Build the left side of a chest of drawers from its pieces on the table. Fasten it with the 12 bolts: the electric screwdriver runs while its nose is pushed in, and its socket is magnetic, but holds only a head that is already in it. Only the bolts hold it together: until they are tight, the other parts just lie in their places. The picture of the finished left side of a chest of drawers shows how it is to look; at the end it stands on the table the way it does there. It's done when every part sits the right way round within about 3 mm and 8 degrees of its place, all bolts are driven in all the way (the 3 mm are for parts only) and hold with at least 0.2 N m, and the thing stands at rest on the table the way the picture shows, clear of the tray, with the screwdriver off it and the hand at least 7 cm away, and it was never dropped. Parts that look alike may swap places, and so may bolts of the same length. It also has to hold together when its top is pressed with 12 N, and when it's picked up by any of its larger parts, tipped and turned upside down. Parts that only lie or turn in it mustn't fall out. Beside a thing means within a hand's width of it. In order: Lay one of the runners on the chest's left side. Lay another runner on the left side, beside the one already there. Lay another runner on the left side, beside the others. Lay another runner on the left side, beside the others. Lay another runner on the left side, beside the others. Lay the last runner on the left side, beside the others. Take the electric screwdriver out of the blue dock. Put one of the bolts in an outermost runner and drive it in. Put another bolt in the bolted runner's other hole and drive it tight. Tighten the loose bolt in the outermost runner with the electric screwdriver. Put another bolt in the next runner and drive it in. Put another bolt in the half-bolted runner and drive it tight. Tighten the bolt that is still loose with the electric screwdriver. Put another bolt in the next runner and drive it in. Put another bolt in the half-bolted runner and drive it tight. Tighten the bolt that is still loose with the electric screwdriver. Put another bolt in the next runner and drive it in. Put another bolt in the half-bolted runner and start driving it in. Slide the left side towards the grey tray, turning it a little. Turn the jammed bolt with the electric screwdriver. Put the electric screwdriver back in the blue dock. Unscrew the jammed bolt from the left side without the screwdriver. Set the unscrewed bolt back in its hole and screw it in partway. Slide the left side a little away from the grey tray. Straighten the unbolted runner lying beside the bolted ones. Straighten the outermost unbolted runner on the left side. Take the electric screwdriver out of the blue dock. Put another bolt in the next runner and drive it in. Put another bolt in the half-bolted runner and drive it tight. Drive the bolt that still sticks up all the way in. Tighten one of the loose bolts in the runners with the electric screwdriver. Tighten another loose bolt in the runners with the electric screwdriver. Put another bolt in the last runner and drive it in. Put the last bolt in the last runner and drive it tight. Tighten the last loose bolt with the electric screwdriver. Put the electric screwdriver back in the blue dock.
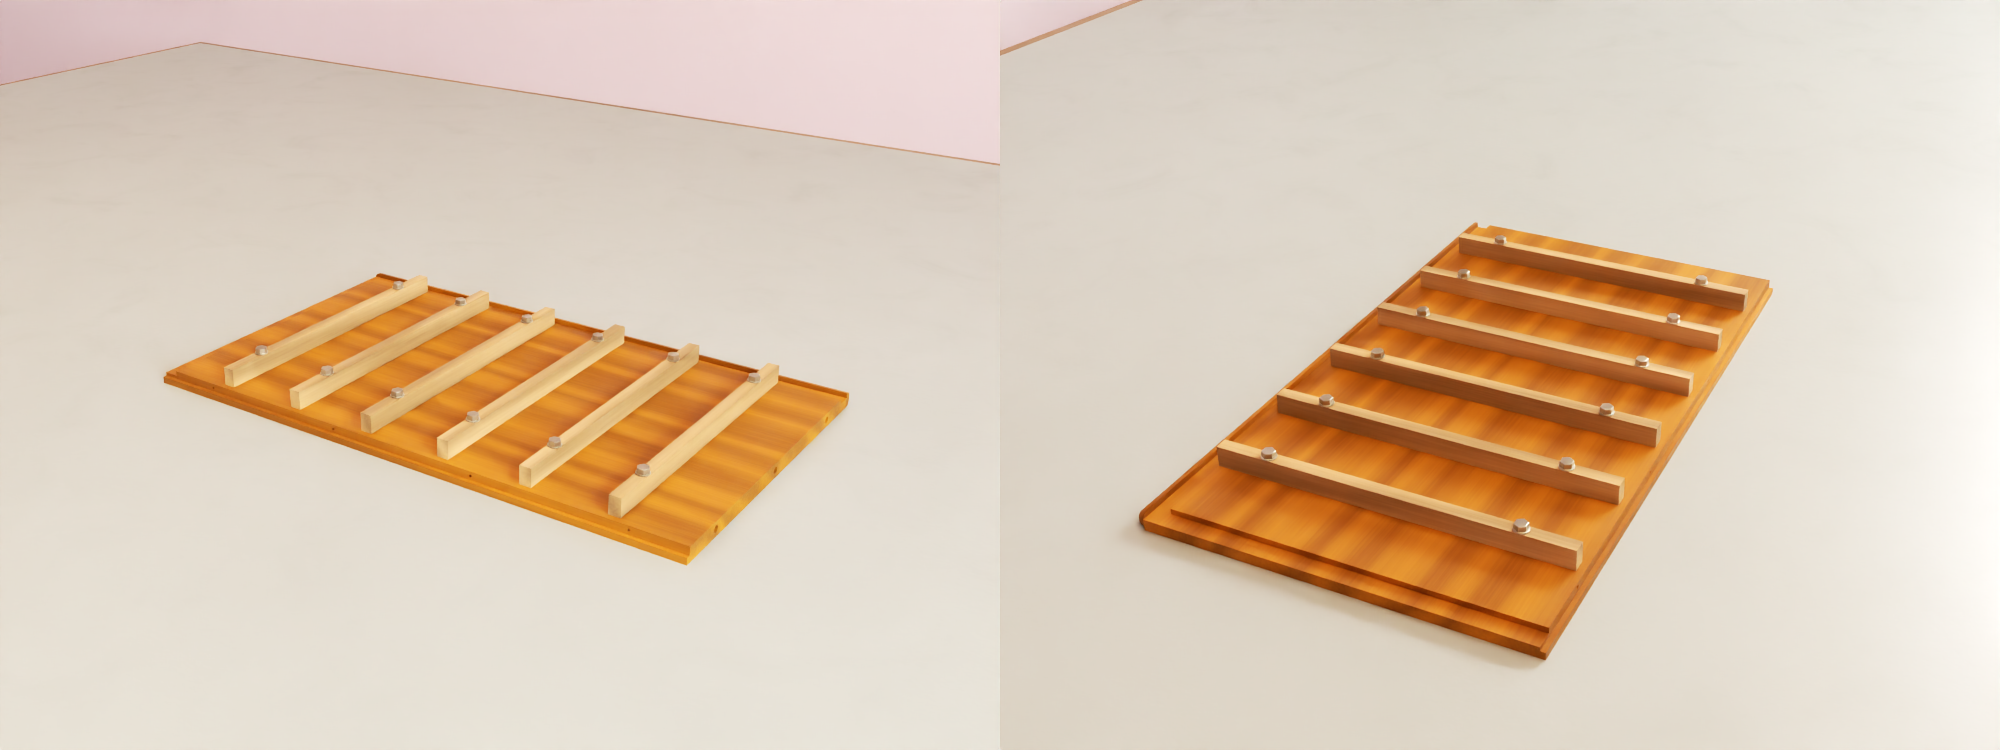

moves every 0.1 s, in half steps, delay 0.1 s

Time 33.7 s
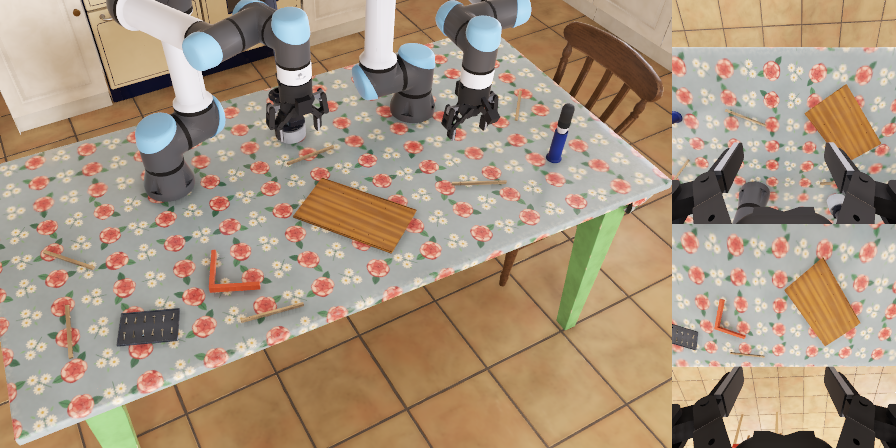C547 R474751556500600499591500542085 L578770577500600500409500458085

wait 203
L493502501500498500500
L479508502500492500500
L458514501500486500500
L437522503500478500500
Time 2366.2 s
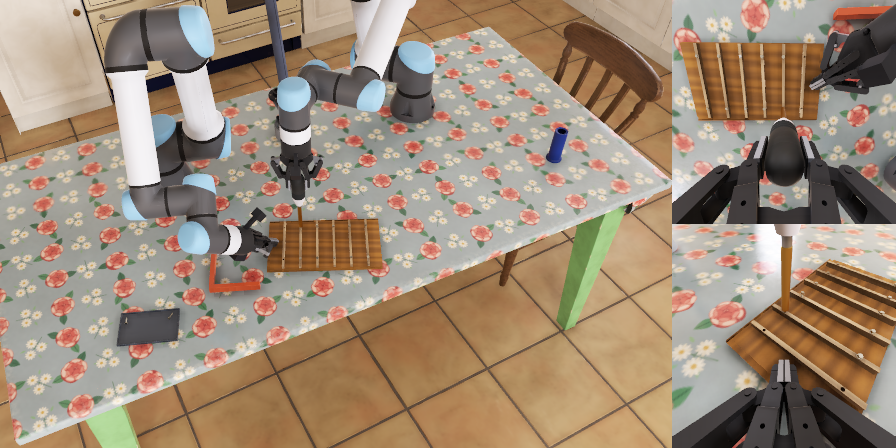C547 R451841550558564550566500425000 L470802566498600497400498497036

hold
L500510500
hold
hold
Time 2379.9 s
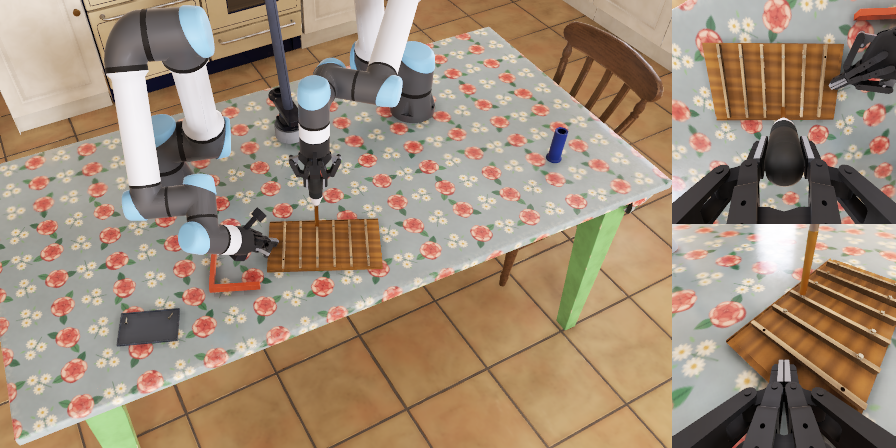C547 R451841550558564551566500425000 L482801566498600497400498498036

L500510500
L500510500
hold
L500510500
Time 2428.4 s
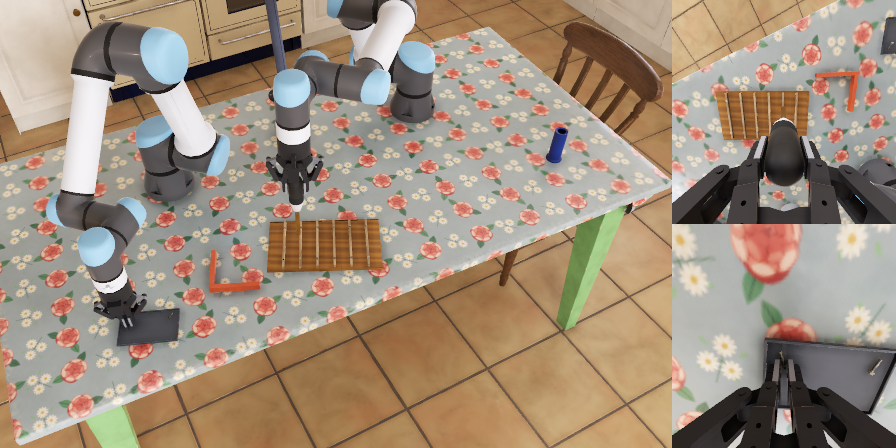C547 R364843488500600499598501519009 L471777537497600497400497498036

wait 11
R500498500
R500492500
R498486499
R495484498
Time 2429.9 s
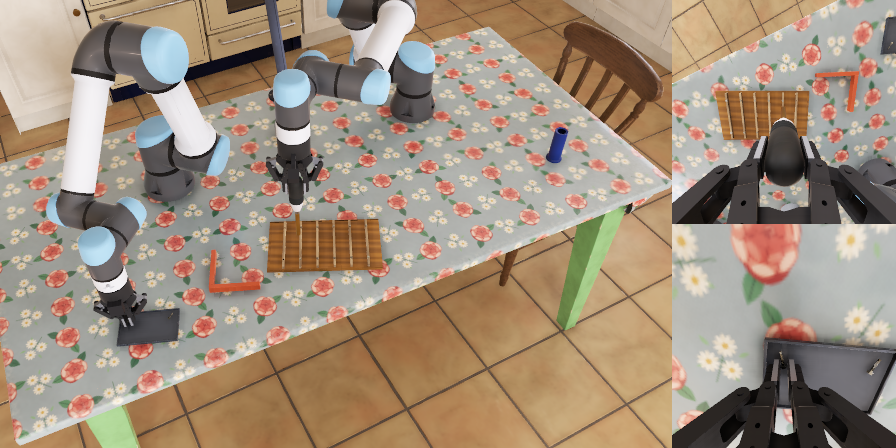C547 R364842489500600499598500519008 L471777537497600497400497498036

R493482497
R492484499
R495488498
hold
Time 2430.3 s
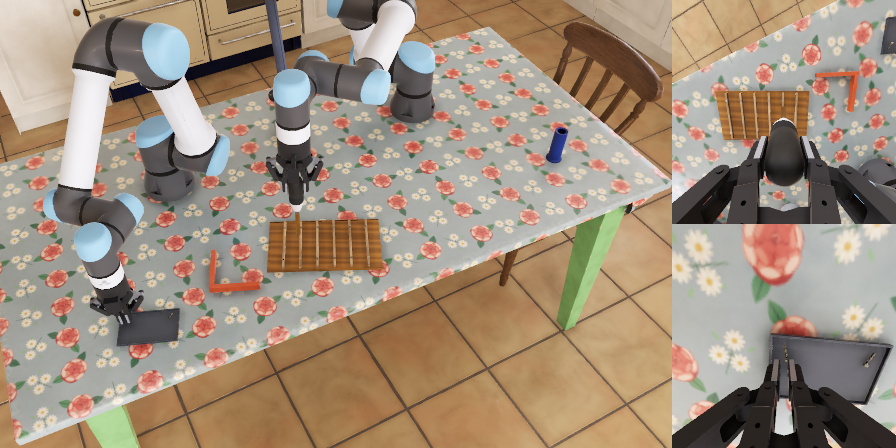C547 R363839488500600499598501519008 L471777537497600497400497498036

R500498500
hold
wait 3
R500494500
R500482500
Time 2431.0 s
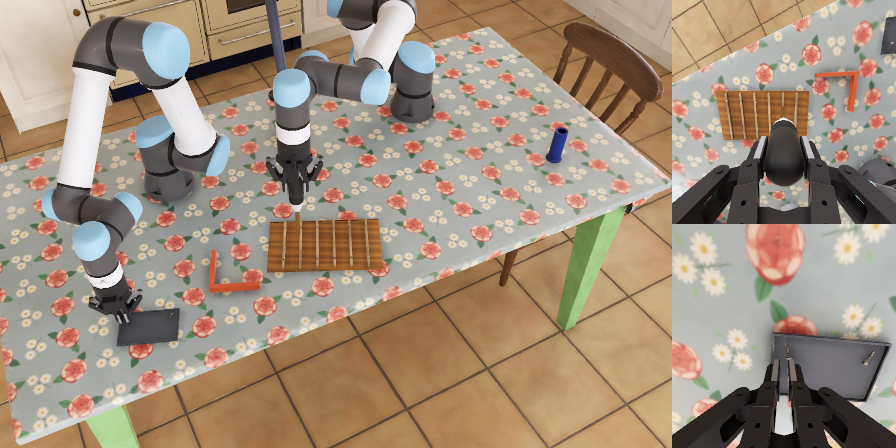C547 R363838488500600499598501519008 L471777537497600497400497498036

R500478500
R500492500
R500508500
R500518500
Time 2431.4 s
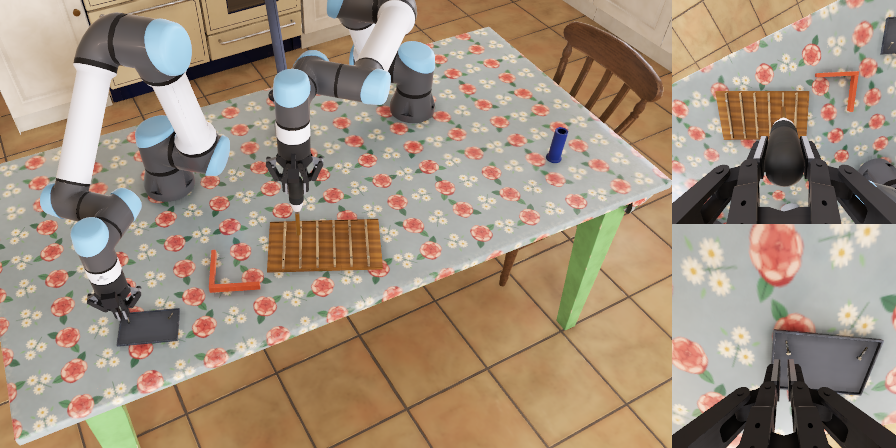C547 R363835488500600499598501519008 L471777537497600497400497498036

R500518500
R500510500
hold
hold
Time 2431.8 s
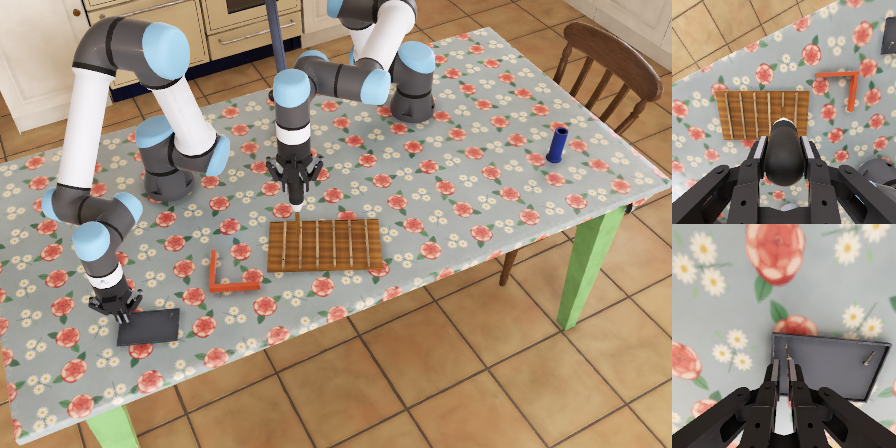C547 R363838488500600499598501519008 L471777537497600497400497498036

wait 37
R500500500500498500500
R502502501499494502500
R503506503498490504500
R505506504498486504500
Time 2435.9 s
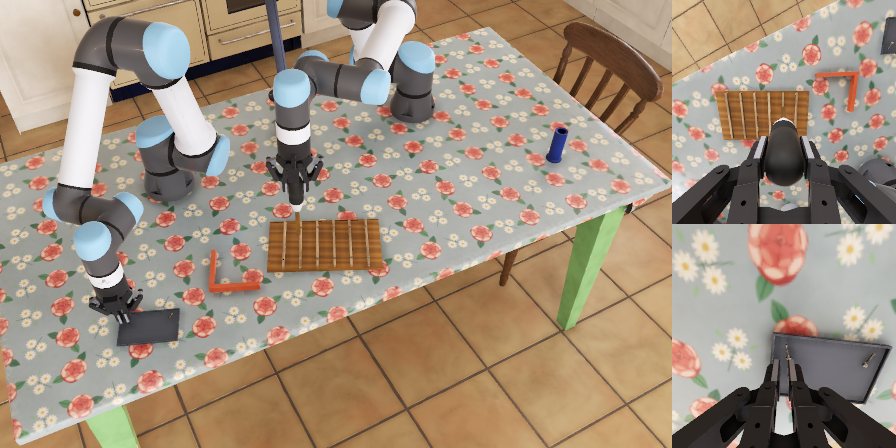C547 R363838488499600499598502522008 L471777537497600497400497498036

R505504502498486504500
R503504503498486504500
R503506503498486504500
R503506503500488504500
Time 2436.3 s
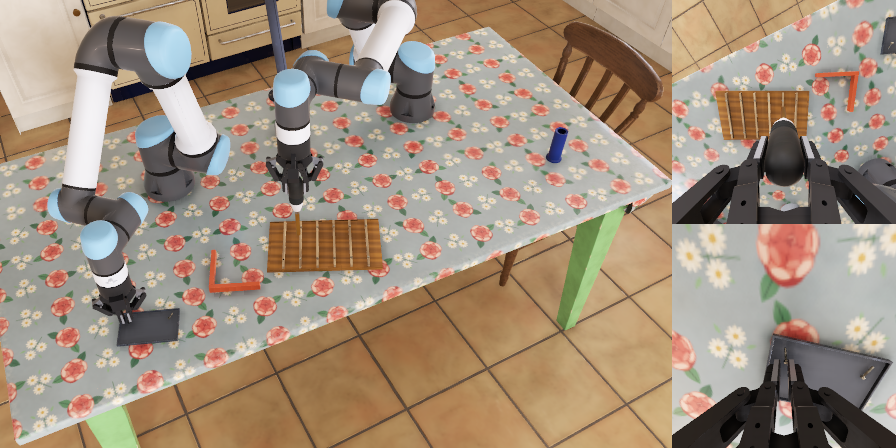C547 R364840489496600497595505532008 L471777537497600497400497498036

R503506503500490504500
R502508501499494502500
R502510501
R502510501
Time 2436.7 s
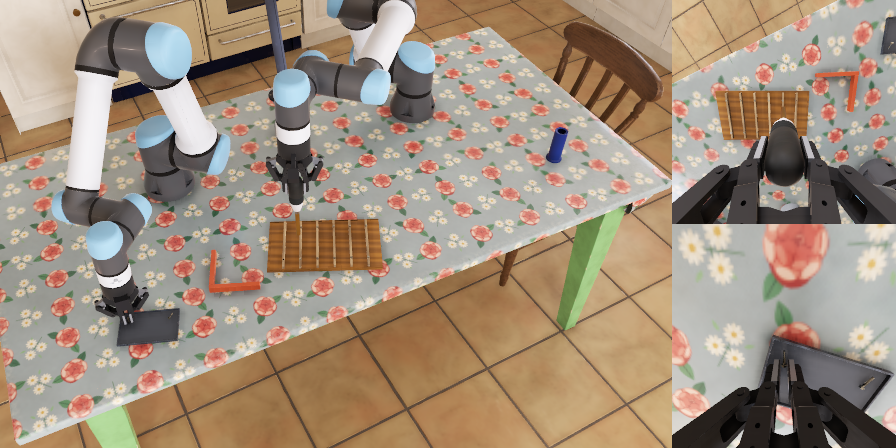C547 R364841489494600497592507538008 L471777537497600497400497498036

R502508501502500496500
R500508500504500491500
R500506500505500489500
hold
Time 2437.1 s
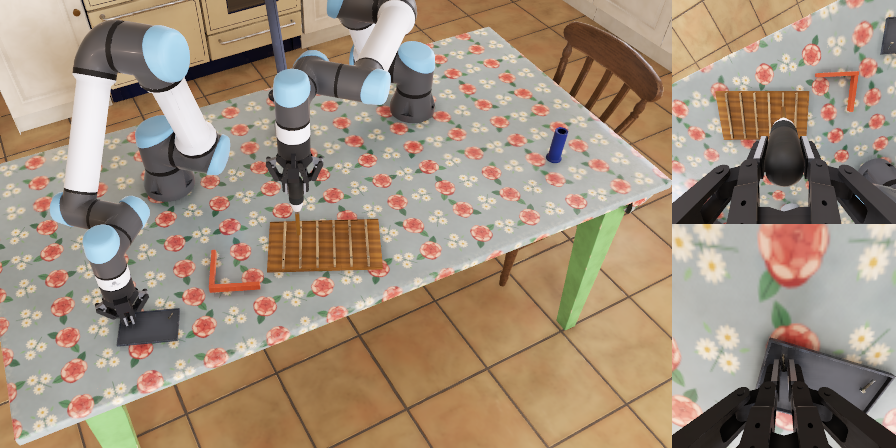C547 R365843490498600499592502538008 L471777537497600497400497498036

hold
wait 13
R500502500500500500497
hold
hold
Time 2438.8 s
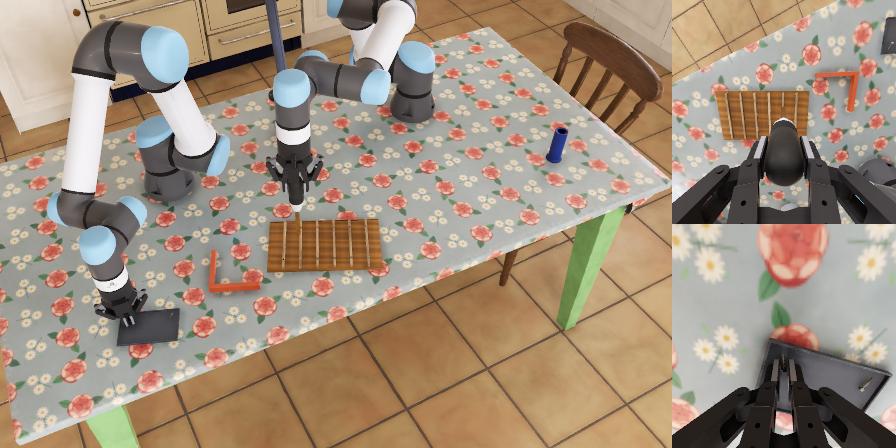C547 R365843490500600500592500538006 L471777537497600497400497498036

hold
R500500500
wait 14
R500500500500500500503
hold
hold
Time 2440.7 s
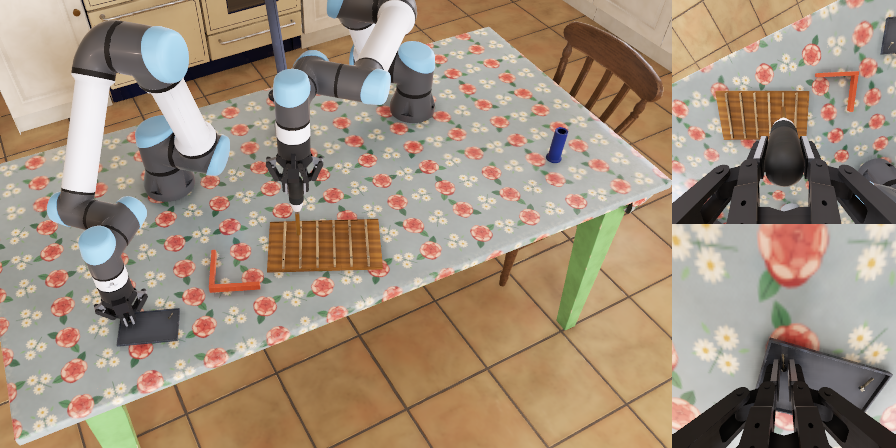C547 R365843490500600500592500538008 L471777537497600497400497498036

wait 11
R500498500
R500492500
R498486499
R498484499
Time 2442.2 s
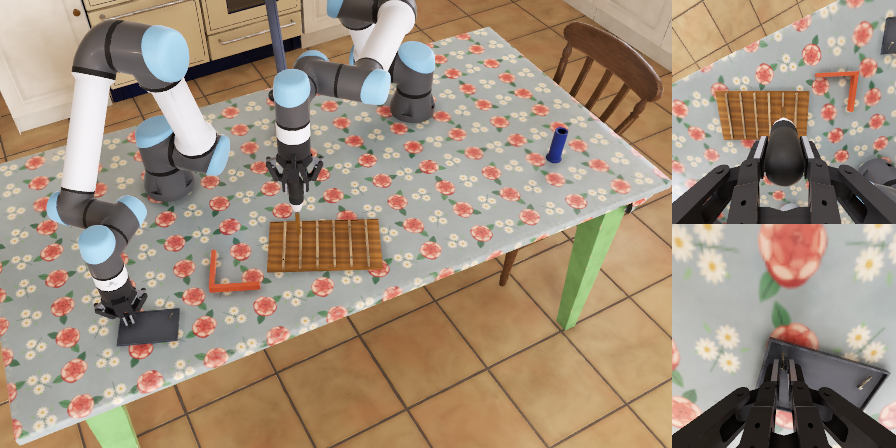C547 R365842490500600499592500538008 L471777537497600497400497498036

R498486499
R499486497
R499490497
hold
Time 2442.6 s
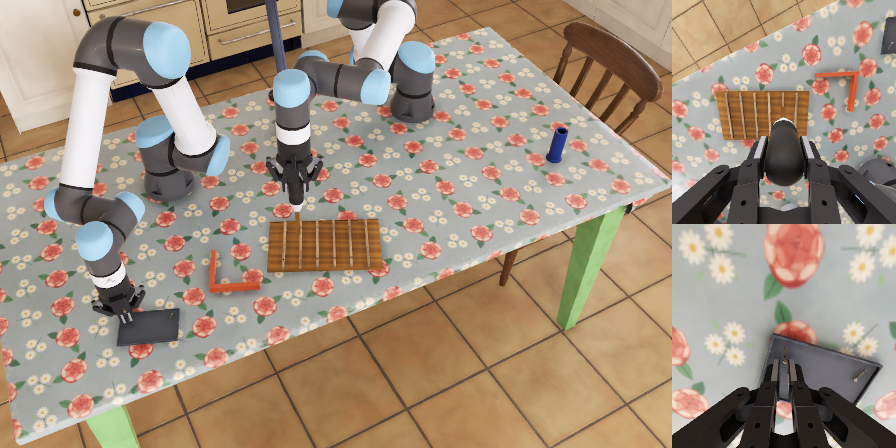C547 R364839489500600499592500538008 L471777537497600497400497498036

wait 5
R500498500
R500488500
R500478500
R500484500
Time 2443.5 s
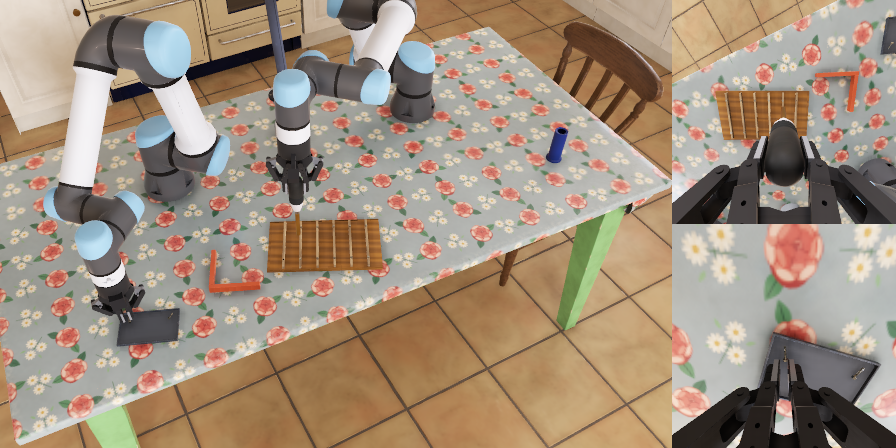C547 R364838489500600500592500538008 L471777537497600497400497498036

R500500500
R500514500
R500520500
R500514500
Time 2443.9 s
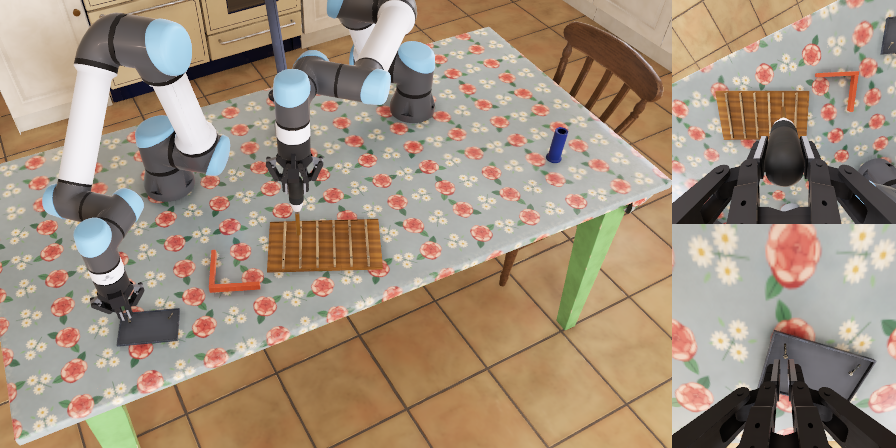C547 R364837489500600500592500538008 L471777537497600497400497498036

hold
hold
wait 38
R500504500499498502500
R503508499498494504500
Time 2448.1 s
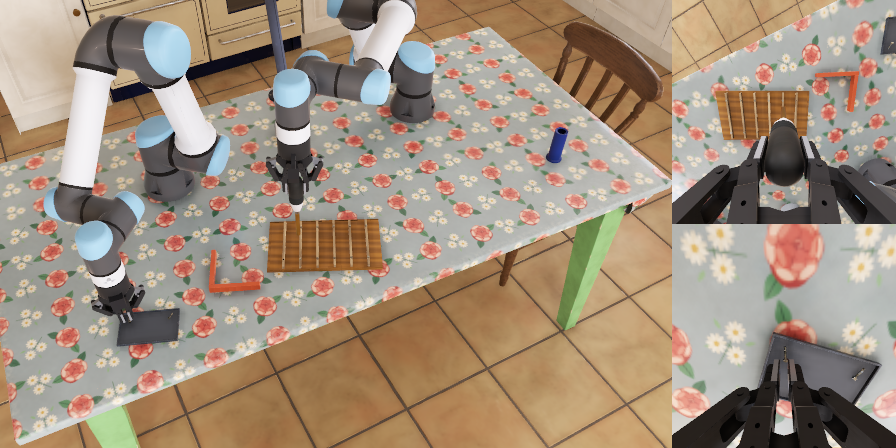C547 R364838489500600500592500538008 L471777537497600497400497498036

R504510500498494505500
R506508501498494505500
R504510500498496504500
R500510500
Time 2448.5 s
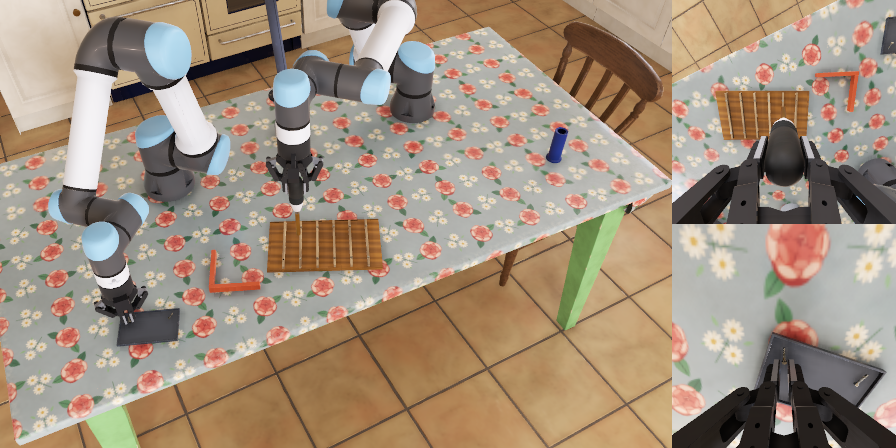C547 R365840489497600498591504542008 L471777537497600497400497498036

R500512500
R500510500
R500508500502500496500
R500504500503500493500
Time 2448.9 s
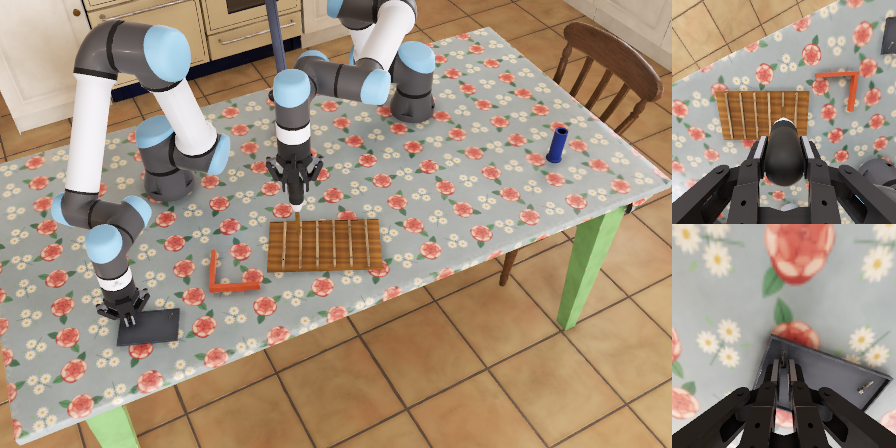C547 R365843489496600498590505543008 L471777537497600497400497498036

R500504500
R500502500502500496500
hold
hold
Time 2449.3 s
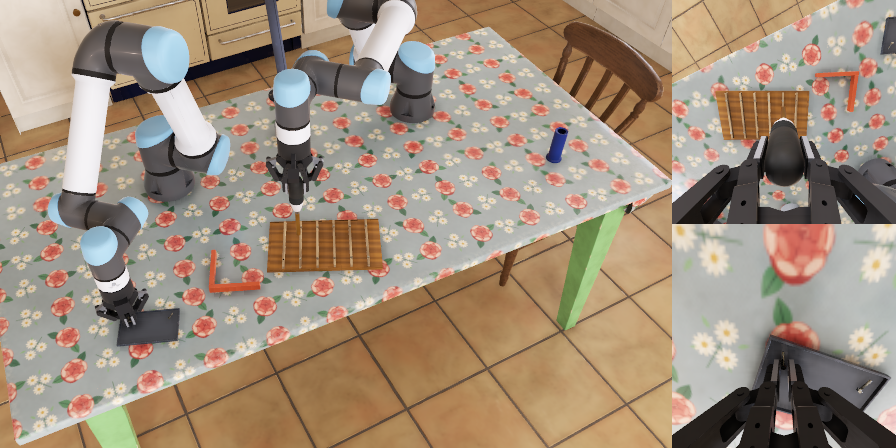C547 R365843489500600500590500543008 L471777537497600497400497498036

hold
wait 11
R500502500500500500497
hold
hold
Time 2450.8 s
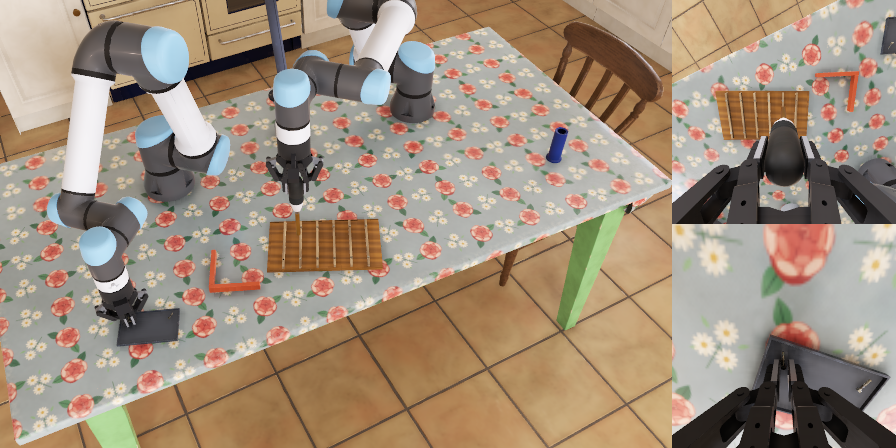C547 R365843489500600500590500543006 L471777537497600497400497498036

hold
hold
hold
hold
hold
R500500500
hold
R500502500
hold
hold
hold
hold
hold
hold
hold
hold
hold
hold
hold
R500500500
hold
R500502500
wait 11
R502500501
hold
R500502500
hold
